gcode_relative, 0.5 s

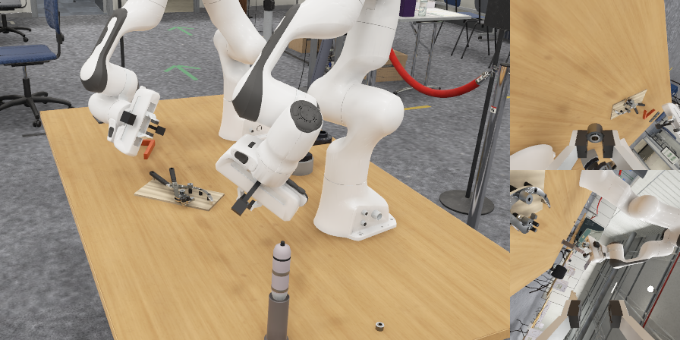R 465 -37 944, -38 93 0, -46 -19 87, 28. L 382 460 935, 20 -49 -85, 62 -61 49, 15. Camera 856 1510 1522, -39 -83 -41, -91 41 4

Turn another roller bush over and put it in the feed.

T1 G91 G1 X-0.8 Y4.6 Z0.5
T2 G91 G1 X25.5 Y-113.4 Z24.5 A-17.2 B1.9 C8.2 S0.1
